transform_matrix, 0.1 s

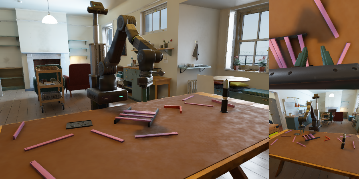R 664 -38 178, 0 0 -100, 62 -78 0, 34. Base. Camera 1469 -598 415, -84 51 -19, 52 85 -1
matrix: 0.781 0.625 0.002 0.664 0.625 -0.781 0.001 -0.038 0.002 0.001 -1.000 0.178; gripper: 0.034
base: 0.000 0.000 0.000

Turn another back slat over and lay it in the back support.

matrix: 0.787 0.617 0.001 0.676 0.617 -0.787 0.001 -0.041 0.002 0.000 -1.000 0.177
